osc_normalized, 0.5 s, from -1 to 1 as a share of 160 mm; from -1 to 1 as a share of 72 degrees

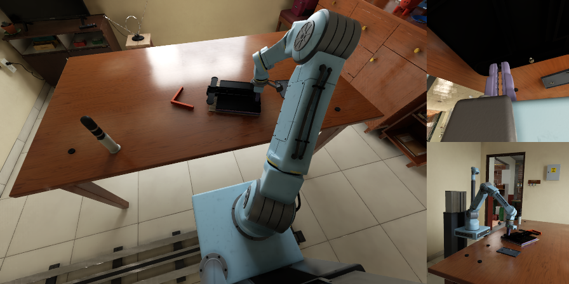R 556 -197 61, -6 -8 -99, 86 -52 -1, 6. Base. Camera 7 168 622, 52 -13 -84, -24 -97 0

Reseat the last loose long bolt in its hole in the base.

[0.000, 0.015, -0.003, -0.098, -0.016, -0.041, 0.99, 0.000, 0.000, 0.000]
